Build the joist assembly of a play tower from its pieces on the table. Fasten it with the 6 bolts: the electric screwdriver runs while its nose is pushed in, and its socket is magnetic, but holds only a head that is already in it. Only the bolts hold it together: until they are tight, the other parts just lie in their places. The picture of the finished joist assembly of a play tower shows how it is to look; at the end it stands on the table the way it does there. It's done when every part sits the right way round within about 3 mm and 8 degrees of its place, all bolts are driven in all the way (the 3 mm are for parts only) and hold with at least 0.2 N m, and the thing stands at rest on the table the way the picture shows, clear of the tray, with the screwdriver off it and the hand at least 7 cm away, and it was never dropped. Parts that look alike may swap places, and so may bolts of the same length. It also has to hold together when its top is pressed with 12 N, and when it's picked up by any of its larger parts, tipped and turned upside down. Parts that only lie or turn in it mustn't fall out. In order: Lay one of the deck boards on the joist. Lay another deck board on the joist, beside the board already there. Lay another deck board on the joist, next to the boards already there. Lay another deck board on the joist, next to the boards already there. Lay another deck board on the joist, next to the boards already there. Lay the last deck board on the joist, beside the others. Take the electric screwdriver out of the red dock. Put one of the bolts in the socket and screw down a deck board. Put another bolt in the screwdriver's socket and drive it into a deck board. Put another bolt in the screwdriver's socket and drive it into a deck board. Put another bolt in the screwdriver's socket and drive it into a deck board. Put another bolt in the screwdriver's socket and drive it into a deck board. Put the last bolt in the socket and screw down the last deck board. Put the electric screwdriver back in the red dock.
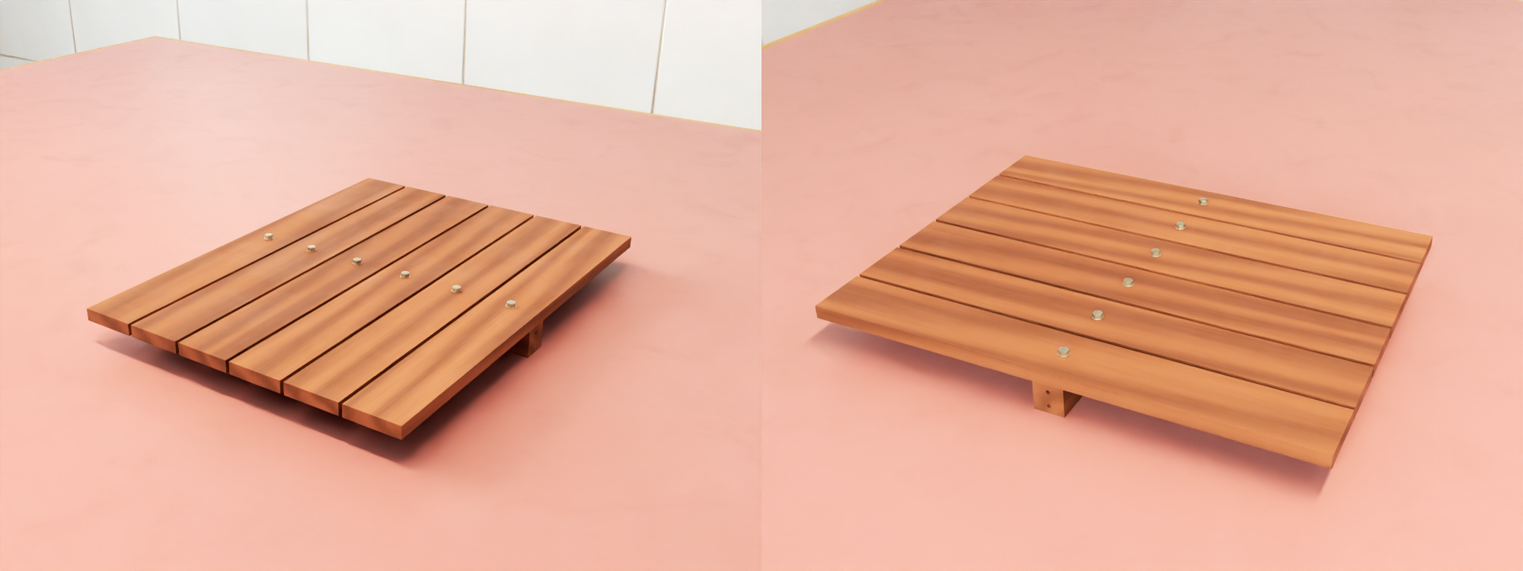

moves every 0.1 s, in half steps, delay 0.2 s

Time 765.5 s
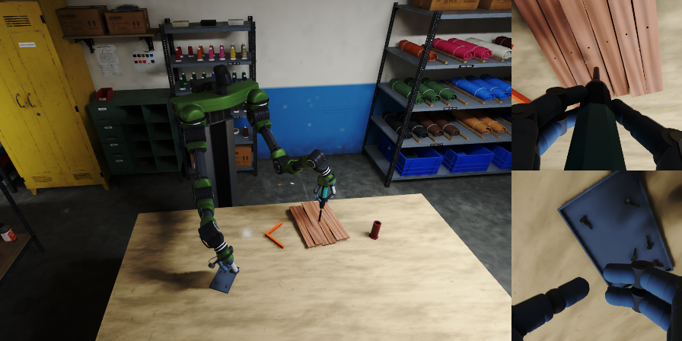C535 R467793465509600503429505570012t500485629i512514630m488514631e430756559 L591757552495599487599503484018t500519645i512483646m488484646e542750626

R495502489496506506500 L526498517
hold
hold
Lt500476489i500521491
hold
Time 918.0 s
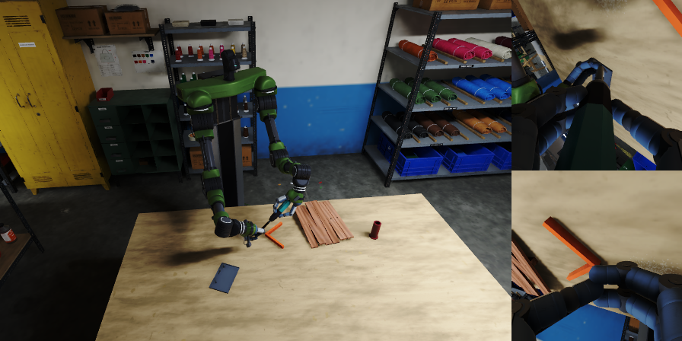C535 R500782510537584540408540503000t500497628i512503630m488503630e441749572 L527755523427561469568566470018t500518644i512483646m488483646e534739625

R502496504491510495500
R501498506495506498500i500496498 Lt500477490
hold
hold
Rm500496498
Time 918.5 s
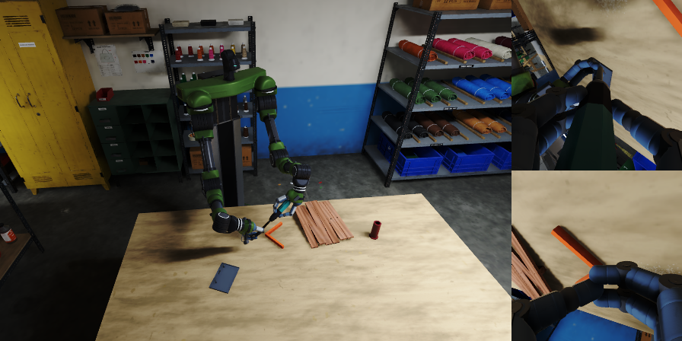C535 R500782510543585530410543507000t500497628i512503630m488503630e439754577 L527755523427561469568566470018t500518644i512483646m488483646e535739625

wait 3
Rt500504498
hold
Ri500497498m500497498
Rt500502499i500498499m500498499
R501498502t500501499i500499499m500499499
R498500501t500501500i500499500
Rm500500499
R496502502t500501500
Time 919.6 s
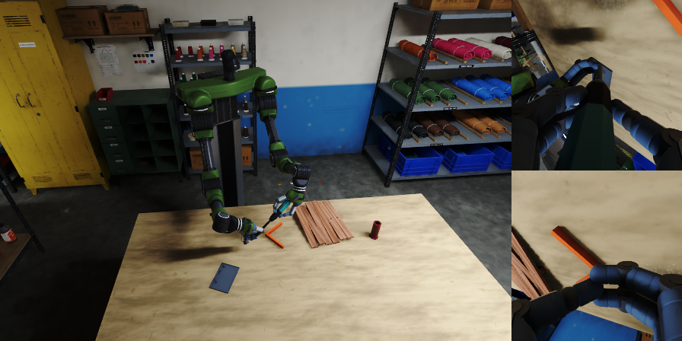C535 R500782510543585530410543507000t500497628i512504630m488503630e439754578 L527755523427561469568566470018t500518644i512483646m488483646e534739625

R495502503t500500501i500499499
R494506501m500499499
R490508498t500502499i500497499m500497499
R489508496
R486508493
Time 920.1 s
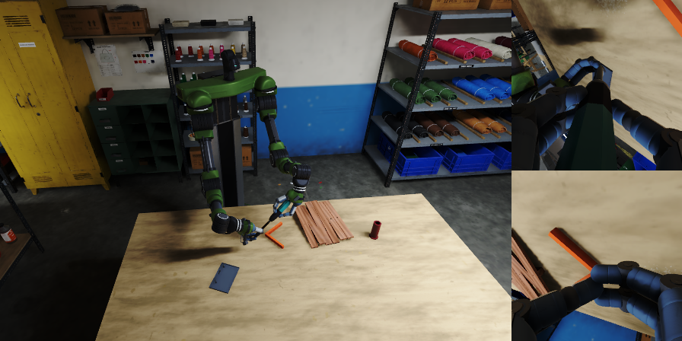C535 R499783510543585530410543507000t500497629i512504631m488504631e439755578 L527755523427561469568566470018t500518644i512483646m488483646e535739625

R481504493t500498501i500500499m500501500
R478492491
R472474489
R470458483t500501500m500499499
R473454484i500499500
